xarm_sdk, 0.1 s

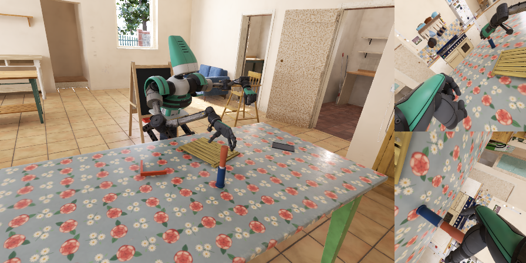R 734 -308 941, 42 -83 -36, 84 51 -19, 96, tips 15 -13 123, 21 106 124, 4 106 125, -13 107 122, -28 103 103. L 551 240 1008, 22 -15 -97, -79 55 -26, 3, tips 18 -34 107, 18 -60 108, 6 -43 74, -10 -40 66, -21 -39 59. Base. Camera 1310 -1151 1424, -61 69 -38, 73 68 6
right.set_servo_cartesian([734.2, -307.6, 941.4, -152.3, 65.7, 146.8])
right.set_gripper_position(850)
right.move_thumb(15.5, -12.5, 122.8)
right.move_index(21.2, 105.9, 124.2)
right.move_middle(4.2, 105.9, 125.4)
right.move_ring(-12.6, 106.8, 121.8)
right.move_little(-27.6, 103.1, 102.9)
left.set_servo_cartesian([551.3, 240.4, 1008.0, -164.8, 0.3, -124.8])
left.set_gripper_position(28)
left.move_thumb(17.7, -33.6, 106.7)
left.move_index(18.4, -60.3, 107.6)
left.move_middle(6.3, -43.2, 74.0)
left.move_ring(-10.0, -40.1, 66.2)
left.move_little(-21.2, -39.1, 59.3)
base.move(0.0, 0.0, 0.0)

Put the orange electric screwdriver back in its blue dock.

right.set_servo_cartesian([710.4, -299.3, 949.7, -164.1, 58.2, 136.9])
right.move_thumb(15.4, -12.6, 122.8)
right.move_index(21.4, 105.5, 124.4)
right.move_middle(4.2, 106.0, 125.3)
right.move_ring(-12.1, 106.4, 121.7)
right.move_little(-28.3, 104.0, 102.5)
left.set_servo_cartesian([551.4, 240.4, 1008.3, -164.8, 0.3, -124.8])
left.set_gripper_position(24)
left.move_thumb(17.8, -33.6, 106.7)
left.move_index(18.3, -59.6, 107.5)
left.move_middle(6.2, -43.6, 73.8)
left.move_ring(-10.0, -40.1, 66.3)
left.move_little(-21.2, -39.1, 59.4)
base.move(0.0, -0.1, 0.0)
